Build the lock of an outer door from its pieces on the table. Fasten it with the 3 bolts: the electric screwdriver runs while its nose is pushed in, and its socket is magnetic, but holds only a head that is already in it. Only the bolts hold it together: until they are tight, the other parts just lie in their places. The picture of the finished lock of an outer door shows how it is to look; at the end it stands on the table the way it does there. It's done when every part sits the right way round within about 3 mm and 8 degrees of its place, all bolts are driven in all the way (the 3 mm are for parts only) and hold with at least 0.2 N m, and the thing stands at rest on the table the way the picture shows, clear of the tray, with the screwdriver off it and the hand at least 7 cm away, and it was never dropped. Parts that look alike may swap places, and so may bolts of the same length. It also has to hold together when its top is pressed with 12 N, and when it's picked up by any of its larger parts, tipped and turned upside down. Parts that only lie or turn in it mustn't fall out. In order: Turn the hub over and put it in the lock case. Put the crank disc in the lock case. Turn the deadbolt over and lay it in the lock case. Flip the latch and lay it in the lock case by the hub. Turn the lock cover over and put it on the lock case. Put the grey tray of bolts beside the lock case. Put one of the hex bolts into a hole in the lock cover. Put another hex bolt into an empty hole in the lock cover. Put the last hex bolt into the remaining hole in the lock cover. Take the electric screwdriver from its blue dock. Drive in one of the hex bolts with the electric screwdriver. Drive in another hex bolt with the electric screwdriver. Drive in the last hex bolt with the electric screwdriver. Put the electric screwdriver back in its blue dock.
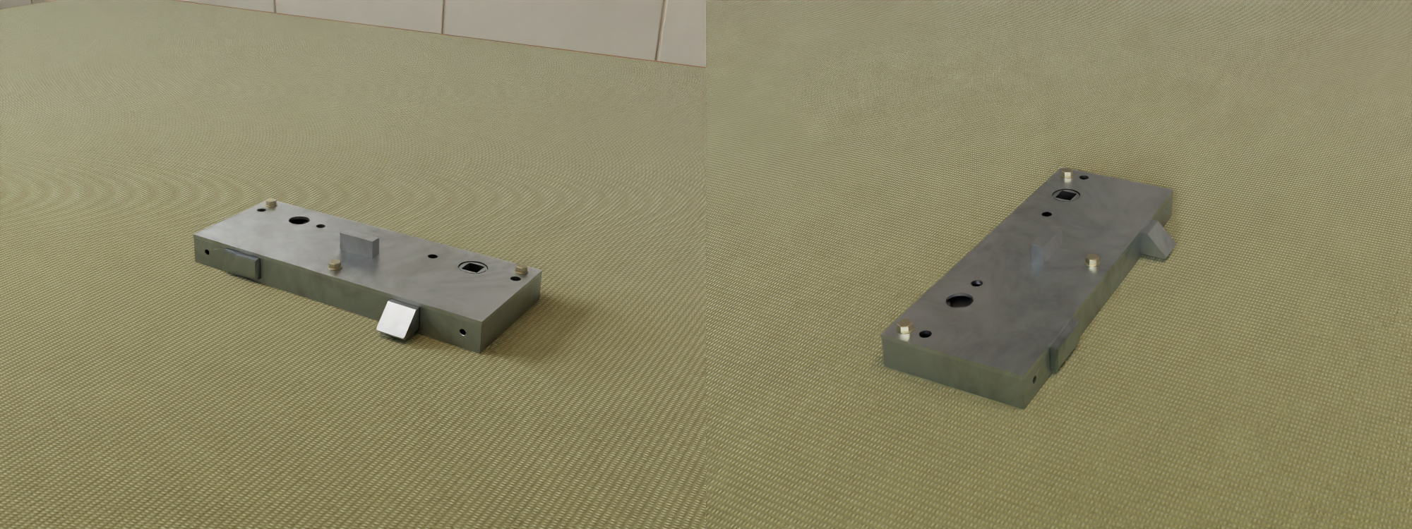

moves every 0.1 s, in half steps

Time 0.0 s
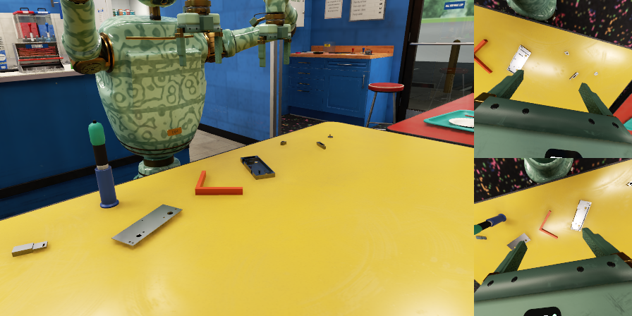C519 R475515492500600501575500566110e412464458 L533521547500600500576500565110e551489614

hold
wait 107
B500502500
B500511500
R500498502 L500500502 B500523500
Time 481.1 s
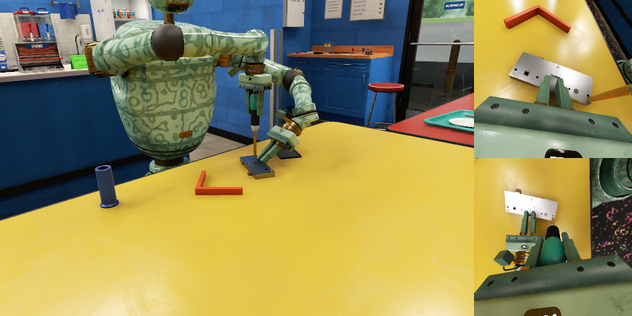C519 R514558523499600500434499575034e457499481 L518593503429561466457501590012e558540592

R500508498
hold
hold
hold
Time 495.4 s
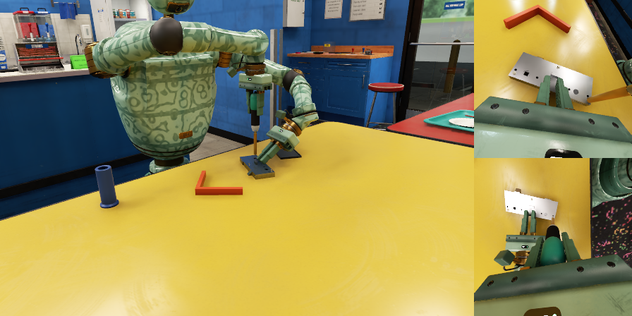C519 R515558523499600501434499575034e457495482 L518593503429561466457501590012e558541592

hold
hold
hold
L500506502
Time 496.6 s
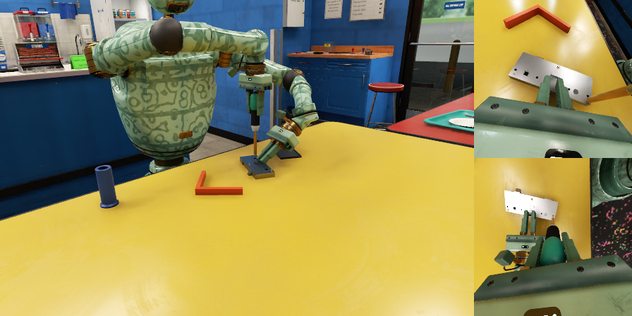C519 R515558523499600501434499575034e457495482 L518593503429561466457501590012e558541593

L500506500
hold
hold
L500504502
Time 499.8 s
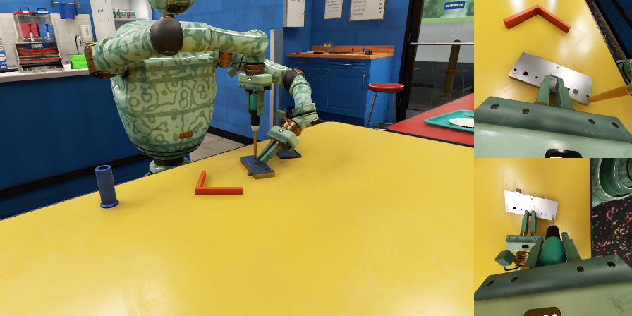C519 R514558523499600501434499575034e456495482 L518593503429561466457501590012e558541593

hold
hold
L500504500
hold
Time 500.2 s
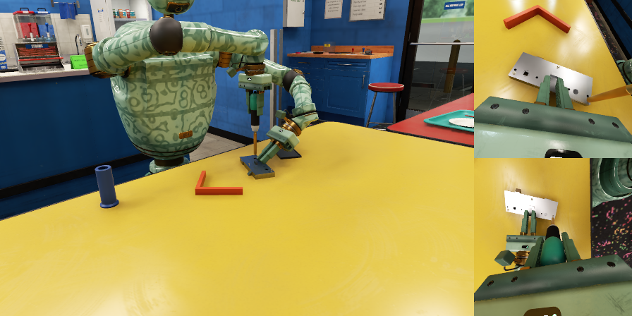C519 R514558523499600501434499575034e456495482 L518593503429561466457501590012e558541593

hold
hold
hold
hold
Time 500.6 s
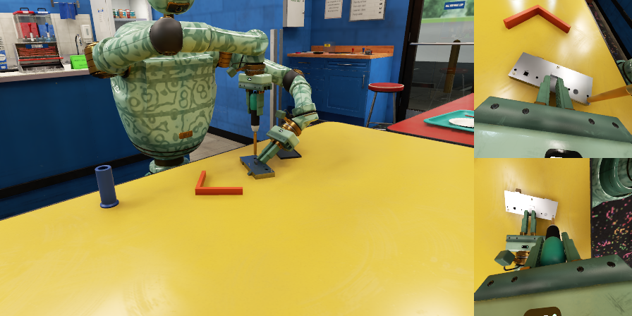C519 R514558523499600501434499575034e456495482 L518593503429561466457501590012e558541593

L500506500
hold
hold
hold
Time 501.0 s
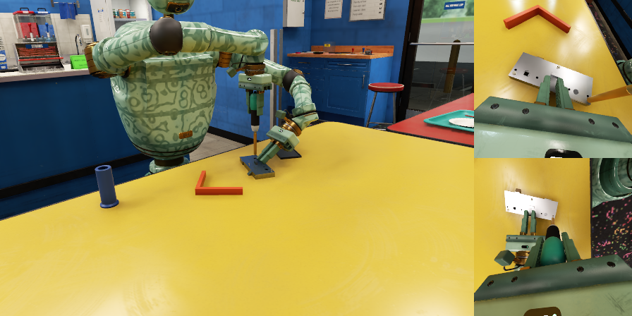C519 R514558523499600501434499575034e456495482 L518593503429561466457501590012e558541592

hold
L500504502
hold
hold
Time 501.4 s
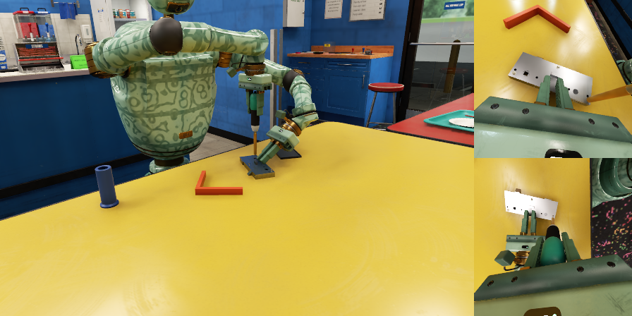C519 R514558523499600501434499575034e456495482 L518593503429561466457501590012e558541593

Re500496504
hold
R500508500 L500506500
R500506500
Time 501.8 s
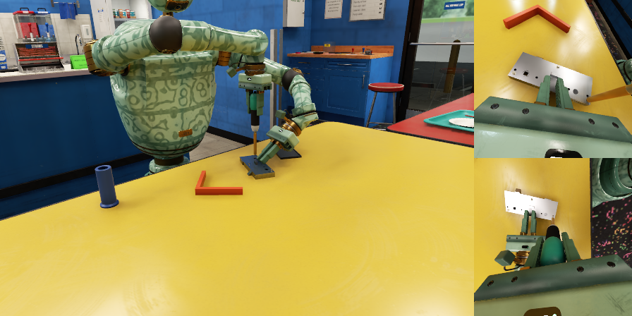C519 R514558523499600500434499575034e456494482 L518593503429561466457501590012e557540592

R500500500
R500496498
R500494500 L500504502
R502492500
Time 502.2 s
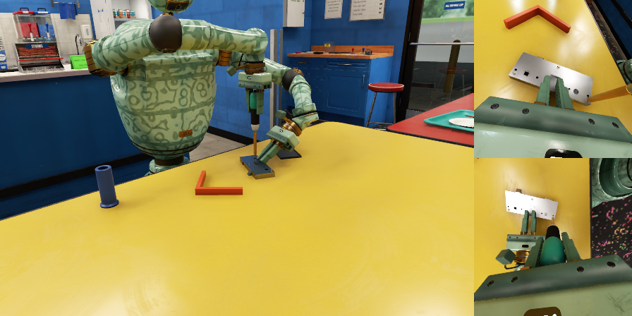C519 R514557523500600500434499575034e456493482 L518593503429561466457501590012e557540592

R502492500
R500492500
hold
R500496500
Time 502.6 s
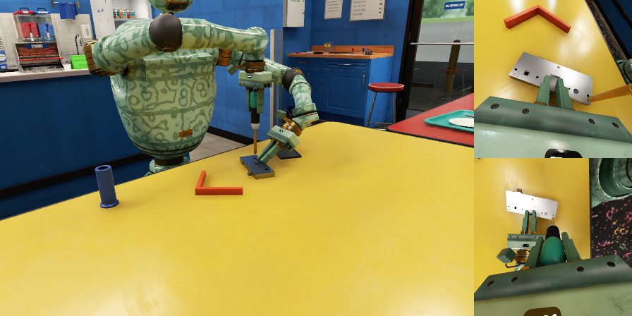C519 R515556523499600500434499575034e456493482 L518593503429561466457501590012e557540592

hold
hold
hold
hold
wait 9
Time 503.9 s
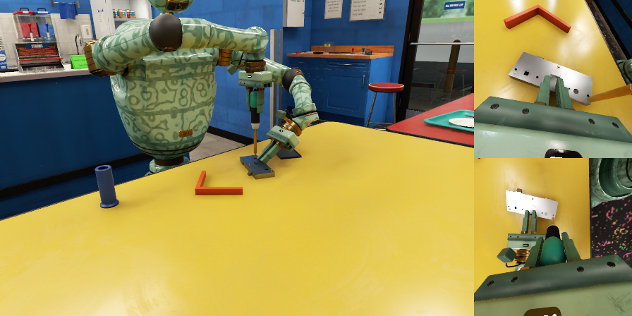C519 R515556523499600500434499575034e456493482 L518593503429561466457501590012e557540592

hold
hold
hold
hold
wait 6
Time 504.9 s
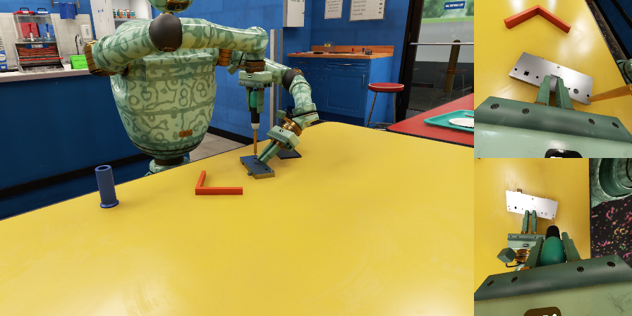C519 R515556523499600500434499575034e456493482 L518593503429561466457501590012e557540592

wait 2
R500500500
R498504498
R498508498
R498508498
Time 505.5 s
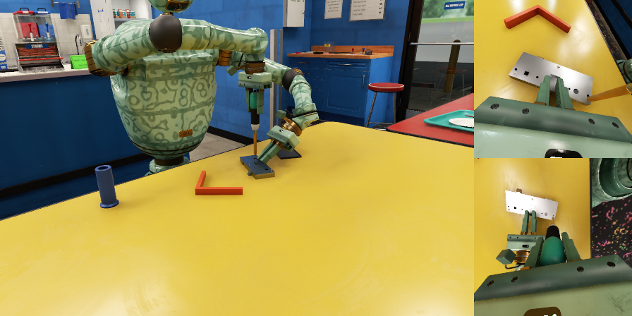C519 R514557522500600501434499575034e456493482 L518593503429561466457501590012e557540592

R500508498
R500508500
R500506500
R500506500
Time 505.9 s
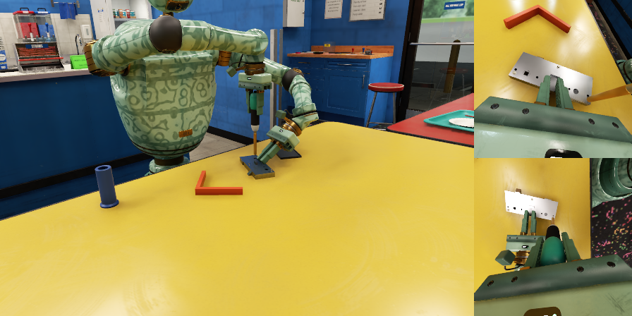C519 R514558522499600501434499575034e456494482 L518593503429561466457501590012e557540592

R500508498
hold
hold
hold
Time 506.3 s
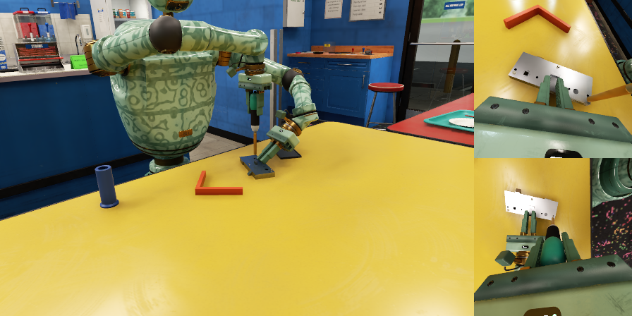C519 R514558522500600501434499575034e456494482 L518593503429561466457501590012e557540592

hold
R500508500
hold
hold
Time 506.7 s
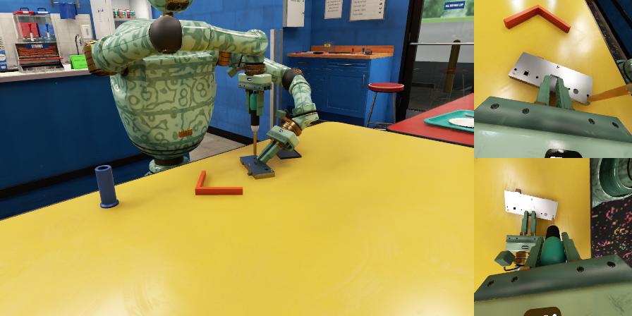C519 R514558522499600501434499575034e456494482 L518593503429561466457501590012e557540592

hold
hold
hold
hold
